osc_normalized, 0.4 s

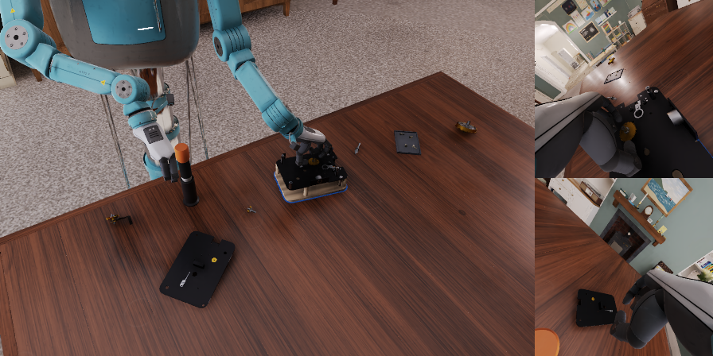R 522 101 971, 14 7 -99, 91 37 16, 6, tips 18 32 106, 18 63 108, 7 43 74. L 348 500 816, 10 6 -99, 38 -92 -2, 25, tips 16 -19 106, 16 -74 108, 6 -44 74. Base. Camera 1252 243 1698, -69 9 -72, 12 99 0

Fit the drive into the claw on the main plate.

[0.000, 0.000, 0.000, 0.000, 0.000, 0.000, 0.85, 0.000, 0.000, 0.000, 0.000, 0.000, 0.000, 0.000, 0.000, 0.000, 0.001, 0.001, 0.182, 0.000, 0.000, 0.000, 0.48, 0.000, 0.000, 0.000, 0.000, 0.000, 0.000, 0.000, 0.000, 0.000, 0.000, 0.000, 0.000]
